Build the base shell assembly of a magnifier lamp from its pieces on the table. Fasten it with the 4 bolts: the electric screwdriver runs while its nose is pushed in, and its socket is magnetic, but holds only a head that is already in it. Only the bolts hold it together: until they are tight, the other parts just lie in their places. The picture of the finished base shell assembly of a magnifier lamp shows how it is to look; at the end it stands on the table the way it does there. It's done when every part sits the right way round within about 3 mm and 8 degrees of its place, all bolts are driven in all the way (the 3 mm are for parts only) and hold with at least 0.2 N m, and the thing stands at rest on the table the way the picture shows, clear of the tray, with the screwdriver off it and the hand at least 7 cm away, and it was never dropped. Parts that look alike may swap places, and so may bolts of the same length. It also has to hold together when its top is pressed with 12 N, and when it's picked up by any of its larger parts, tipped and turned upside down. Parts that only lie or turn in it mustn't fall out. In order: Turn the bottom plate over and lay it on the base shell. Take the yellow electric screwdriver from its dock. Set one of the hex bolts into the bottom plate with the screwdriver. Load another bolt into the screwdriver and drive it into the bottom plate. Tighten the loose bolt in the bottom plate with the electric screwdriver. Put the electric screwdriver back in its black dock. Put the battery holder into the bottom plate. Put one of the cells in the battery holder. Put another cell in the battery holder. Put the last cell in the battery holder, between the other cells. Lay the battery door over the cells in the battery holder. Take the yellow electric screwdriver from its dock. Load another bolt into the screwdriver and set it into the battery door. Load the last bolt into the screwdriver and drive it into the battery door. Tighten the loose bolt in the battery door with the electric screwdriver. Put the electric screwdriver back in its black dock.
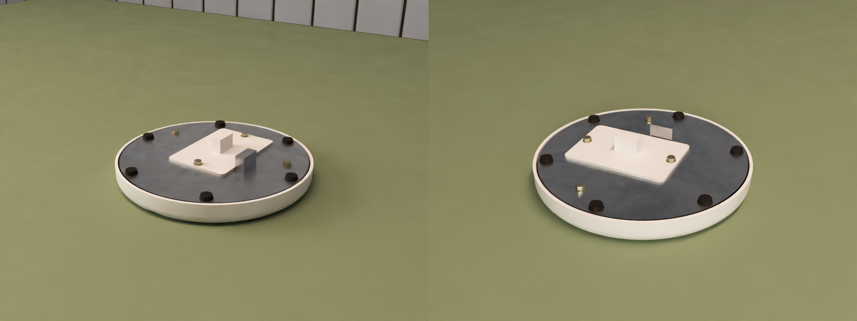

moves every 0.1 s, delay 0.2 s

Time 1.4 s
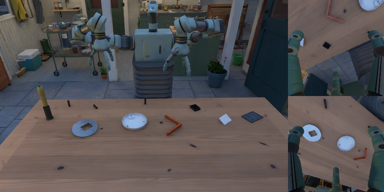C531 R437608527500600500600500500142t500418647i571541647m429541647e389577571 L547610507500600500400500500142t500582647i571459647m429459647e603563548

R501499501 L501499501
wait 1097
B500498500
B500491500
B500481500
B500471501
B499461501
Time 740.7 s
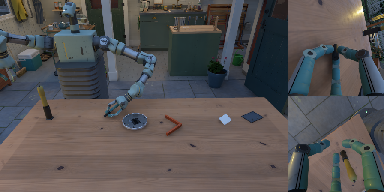C531 R297625518485597518590506544032t500476647i521512647m479512647e257570559 L437690515421548462457412479013t500513647i513493647m487492646e507633597

Lt500508500i506496500m495497500
Lm496498500
hold
Lt500501500
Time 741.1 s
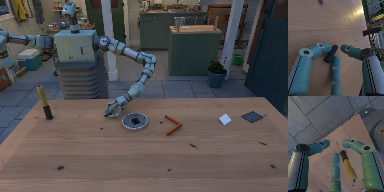C531 R297625518485597518590506544032t500476647i521512647m479512647e257570559 L437690515421548462457412479027t500521647i519489646m481489646e507633597

L501497502
L504495503
L508489505
L510482506501500499500
L508478505504500493500
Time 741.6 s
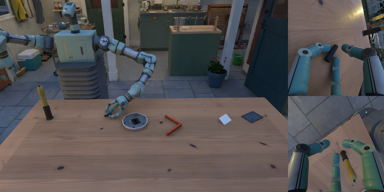C531 R297625518485597518590506544032t500476647i521512647m479512647e257570559 L438690515421548462457412479030t500523647i520488647m480489646e507633598

L503477504508501485500
L498482501511501477500
L494487499513501472500
L493492497514500469500
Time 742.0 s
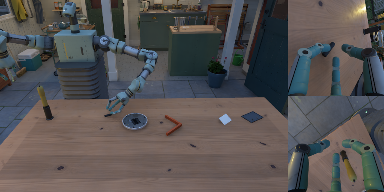C531 R297625518485597518590506544032t500476647i521512647m479512647e257570559 L440684517426557465448418475030t500523647i520488647m480489646e510626599

L492493496516499466500
L492493495517499463500
L491493494518499460500
L490494494518500460500
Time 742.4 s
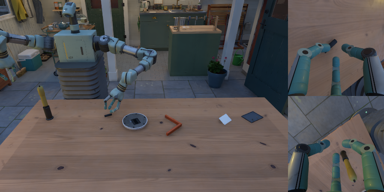C531 R297625518485597518590506544032t500476647i521512647m479512647e257570559 L438682516450584478424446464030t500523647i520488647m480489646e508620589

L491494495515500465500
L493495497512500474500
L496496500507500484500
hold
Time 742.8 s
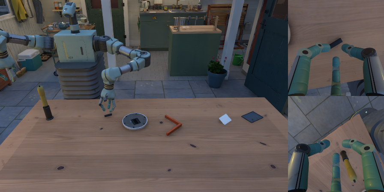C531 R296625517485597518590506544032t500476647i521512647m479512647e257570559 L437681514490599495410489457030t500523647i520488647m480489646e496616567

L500499502
hold
hold
hold
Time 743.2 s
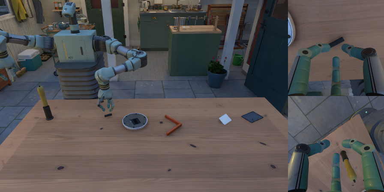C531 R296625518485597518590506544032t500476647i521512647m479512647e257570559 L436681515500600500410500457030t500523647i520488647m480489646e491613559

hold
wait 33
L500498501500499500500
L500498501500495500500
L500498501500489500500
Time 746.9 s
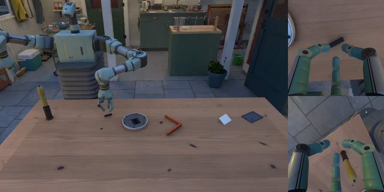C531 R296625518485597518590506544032t500476647i521512647m479512647e257570559 L436681514500600500410500457030t500523647i520488647m480489646e490613559

L500499502500480500500
L500499502500470500500
L501499503500459500500
L501499504500450500500
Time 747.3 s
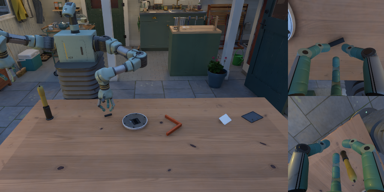C531 R296625518485597518590506544032t500476647i521512647m479512647e257570559 L436681515500600500417500445030t500523647i520488647m480489646e491614559

L501499504500445500500
L501499505500443500500t500502500i502499500m498499500
L501499504500443500500
L501499504500444500500
